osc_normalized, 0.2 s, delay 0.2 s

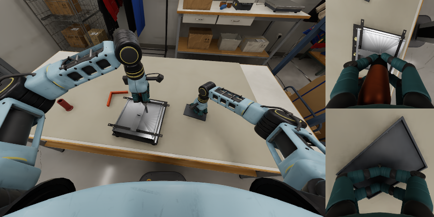R 537 -238 -4, 1 -1 -100, 85 53 0, 0, tips 19 -4 108, 19 5 108, -19 5 109, -19 -5 109. L 435 84 266, 7 -3 -100, -100 0 -7, 4, tips 21 10 128, 19 -10 129, -19 -2 129, -19 8 130. Base. Head 0 55. Camera 127 0 630, 57 0 -82, 0 -100 0

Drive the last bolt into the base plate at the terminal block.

[0.001, 0.003, 0.039, 0.000, 0.000, 0.000, 1.00, 0.000, 0.000, 0.000, 0.000, -0.001, -0.006, 0.000, -0.007, -0.006, 0.000, 0.001, -0.003, 0.000, 0.000, 0.000, 0.000, 0.000, 0.000, 1.00, 0.000, 0.000, 0.000, 0.000, 0.000, 0.000, 0.000, 0.000, 0.000, 0.000, 0.000, 0.000, 0.000, 0.000, 0.000, 0.000, 0.000]
